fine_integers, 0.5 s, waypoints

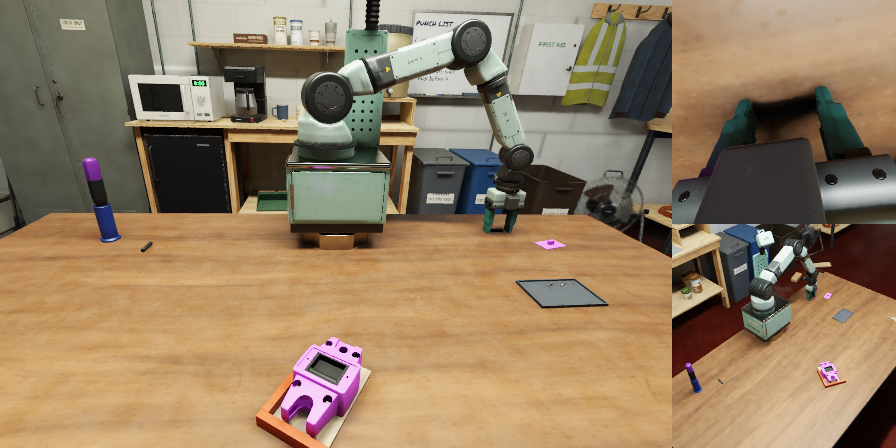R -17 500 776, 0 0 -100, 3 -100 0, 58. Camera 877 -56 1187, -91 6 -41, 5 100 3
-1663,50044,77591,-31397,-450,66,5769

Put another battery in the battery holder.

-1662,50042,77592,-31390,-445,70,3469
